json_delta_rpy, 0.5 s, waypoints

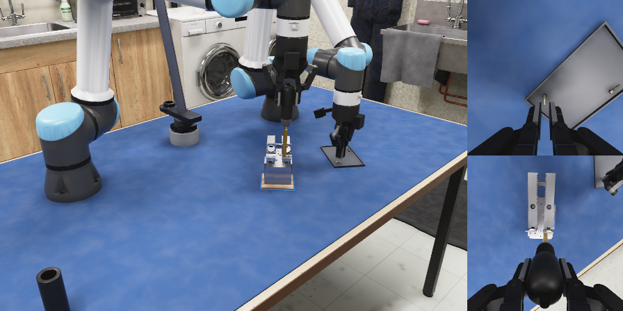R 457 4 267, -3 0 -100, 71 71 -2, 35. L 474 239 51, 0 0 -100, -15 99 0, 10. Camera 1119 -760 592, -68 59 -44, 66 75 -1

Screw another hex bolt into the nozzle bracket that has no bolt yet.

{"right": {"position": {"x": -0.7, "y": 0.5, "z": -4.2}, "rotation": {"roll": 0.7, "pitch": 0.0, "yaw": 0.0}, "grip": 0.00}, "left": {"position": {"x": -0.6, "y": -0.8, "z": -6.2}}}
